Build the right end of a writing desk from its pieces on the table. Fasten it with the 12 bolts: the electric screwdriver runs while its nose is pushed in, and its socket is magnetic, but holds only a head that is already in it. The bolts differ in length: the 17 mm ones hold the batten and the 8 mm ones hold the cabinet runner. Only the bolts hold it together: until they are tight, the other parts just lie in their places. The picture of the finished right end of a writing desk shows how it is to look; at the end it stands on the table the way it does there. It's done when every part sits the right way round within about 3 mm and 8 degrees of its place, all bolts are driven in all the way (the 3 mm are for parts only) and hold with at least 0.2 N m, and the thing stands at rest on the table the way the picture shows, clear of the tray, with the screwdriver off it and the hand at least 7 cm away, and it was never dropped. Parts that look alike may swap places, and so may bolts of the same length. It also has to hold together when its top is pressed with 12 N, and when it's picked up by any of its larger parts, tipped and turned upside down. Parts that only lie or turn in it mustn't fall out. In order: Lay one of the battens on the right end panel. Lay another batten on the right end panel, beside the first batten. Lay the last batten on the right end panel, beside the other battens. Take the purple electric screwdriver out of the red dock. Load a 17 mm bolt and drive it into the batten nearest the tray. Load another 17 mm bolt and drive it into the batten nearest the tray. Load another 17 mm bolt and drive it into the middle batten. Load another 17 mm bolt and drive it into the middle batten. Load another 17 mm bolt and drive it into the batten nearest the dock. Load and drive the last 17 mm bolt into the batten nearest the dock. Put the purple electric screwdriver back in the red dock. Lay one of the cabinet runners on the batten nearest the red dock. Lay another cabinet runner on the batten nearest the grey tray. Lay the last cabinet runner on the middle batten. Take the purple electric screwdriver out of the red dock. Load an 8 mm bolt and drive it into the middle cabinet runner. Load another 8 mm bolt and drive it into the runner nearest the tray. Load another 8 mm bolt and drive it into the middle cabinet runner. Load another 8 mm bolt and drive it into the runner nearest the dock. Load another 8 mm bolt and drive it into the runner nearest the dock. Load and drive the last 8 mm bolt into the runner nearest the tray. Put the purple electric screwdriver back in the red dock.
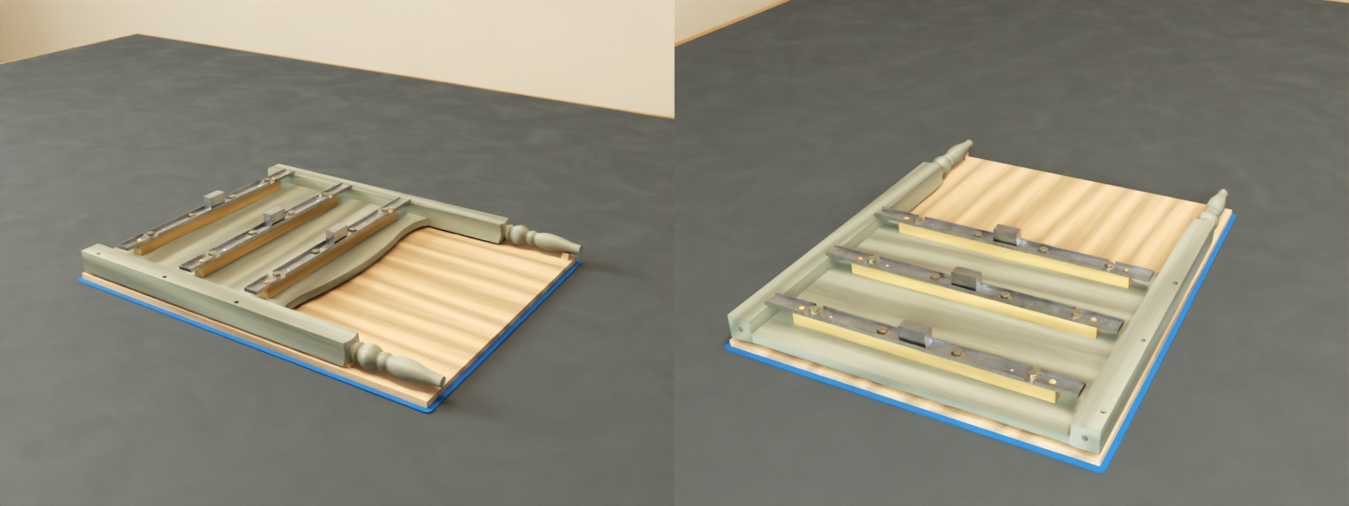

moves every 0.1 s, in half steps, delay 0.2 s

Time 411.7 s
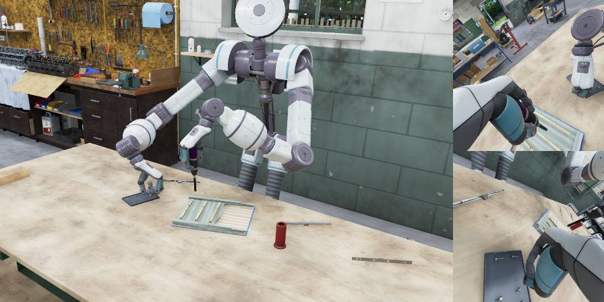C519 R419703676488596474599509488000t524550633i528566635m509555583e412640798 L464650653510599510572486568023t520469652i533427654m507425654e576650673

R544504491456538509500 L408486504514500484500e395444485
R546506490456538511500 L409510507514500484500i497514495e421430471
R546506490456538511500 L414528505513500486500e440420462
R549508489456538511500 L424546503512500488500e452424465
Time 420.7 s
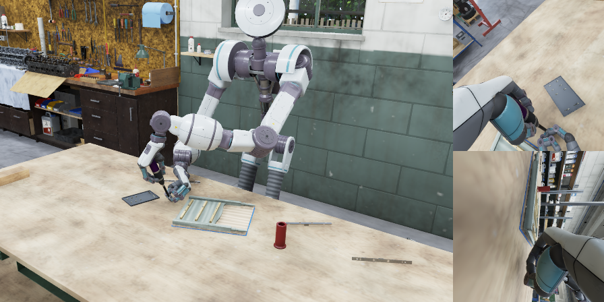C519 R440705669442555440567491427000t523550633i528565635m509555583e459676832 L428669659531590531568456559023t520469652i532427654m507425654e540631671

L494490495t503464487
hold
hold
hold
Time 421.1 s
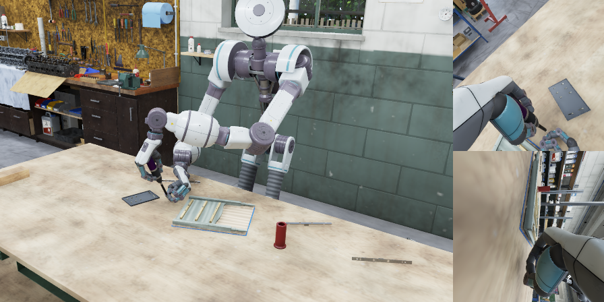C519 R440705669442555440567491427000t524550633i528565635m509555583e459676832 L426667657532590531566456561023t520469652i532427654m507425654e538629671

hold
hold
hold
hold
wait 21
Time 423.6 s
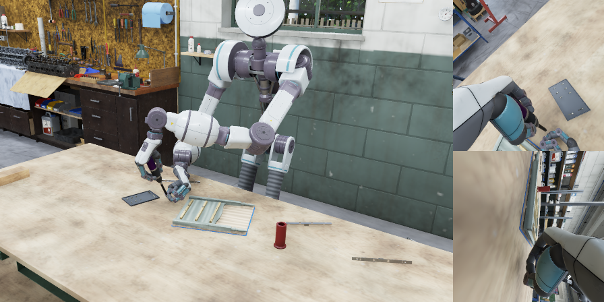C519 R440705669442555440567491427000t524550633i528565635m509555583e459676832 L426667657531590531566456561023t520469652i532427654m507425654e538629671

hold
hold
Lt502464487
hold
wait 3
